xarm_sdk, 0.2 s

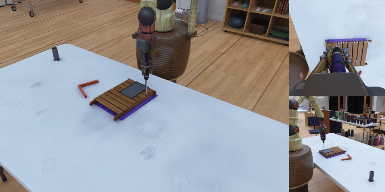R 503 220 194, 3 2 -100, 100 -7 3, 29. Base. Camera 1415 891 828, -65 -49 -58, -60 80 0
arm.set_servo_cartesian([503.3, 220.4, 194.4, 178.4, -1.0, 86.1])
arm.set_gripper_position(188)
base.move(0.0, 0.0, 0.0)

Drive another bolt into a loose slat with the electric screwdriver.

arm.set_servo_cartesian([501.7, 221.8, 190.2, 178.7, -1.2, 86.1])
arm.set_gripper_position(0)
base.move(0.0, 0.1, 0.0)
